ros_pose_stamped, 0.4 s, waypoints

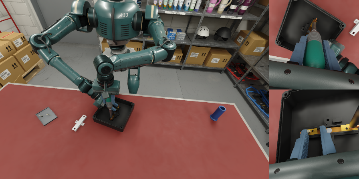R 455 44 61, 10 75 -66, 98 -17 -5, 24. L 524 36 202, 0 0 -100, 0 -100 0, 30. Base. Camera 900 166 677, -70 -2 -71, -7 100 5
right_pose: {position: {x: 0.4547, y: 0.0436, z: 0.0607}, orientation: {x: -0.704, y: -0.579, z: -0.301, w: 0.282}}
right_gripper: {position: 0.0236}
left_pose: {position: {x: 0.5237, y: 0.0358, z: 0.2023}, orientation: {x: -1.000, y: -0.001, z: -0.001, w: 0.002}}
left_gripper: {position: 0.0299}
base: {forward: 0.0000, left: 0.0000, turn_left: 0.000}

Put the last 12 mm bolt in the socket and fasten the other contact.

right_pose: {position: {x: 0.4537, y: 0.0433, z: 0.0500}, orientation: {x: -0.708, y: -0.579, z: -0.291, w: 0.282}}
right_gripper: {position: 0.0246}
left_pose: {position: {x: 0.5246, y: 0.0365, z: 0.1959}, orientation: {x: -1.000, y: 0.004, z: 0.002, w: -0.005}}
left_gripper: {position: 0.0004}
base: {forward: 0.0000, left: 0.0006, turn_left: 0.000}
